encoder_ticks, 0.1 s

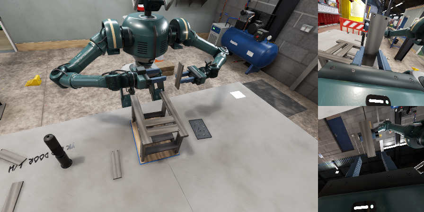R joints 42 57 -42 119 -36 44 -67, 385 -68 361, -1 100 0, -100 -1 0, 58. L joints 55 59 -64 118 -26 36 -80, 389 45 322, 1 -100 -4, -100 -1 1, 37. Torso joints 395. Base. Camera 918 -358 735, -63 36 -69, 41 91 10
2528,2701,1571,3405,1642,2546,1285,58,2674,2722,1321,3391,1751,2458,1141,37,395,0,0,2048

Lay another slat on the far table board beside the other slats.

2526,2701,1571,3405,1642,2546,1282,58,2695,2678,1292,3403,1744,2400,1139,31,396,0,0,2048
